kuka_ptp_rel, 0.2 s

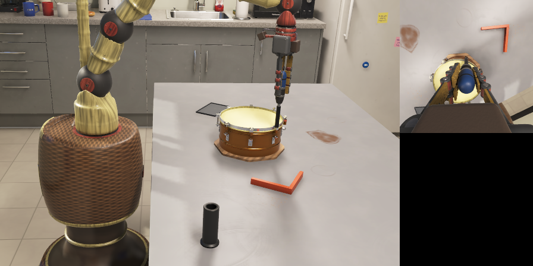R joints 18 25 8 69 -1 77 17, 667 -210 258, 1 -1 -100, -57 -82 0, 30. Torso joints 50. Base. Camera 264 -1623 694, 9 92 -39, 100 -8 3

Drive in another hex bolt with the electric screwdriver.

PTP_REL {A1 0.06, A2 -0.06, A3 0.07, A4 0.12, A5 0.00, A6 -0.13, A7 -0.06}
GRIP(0.6)
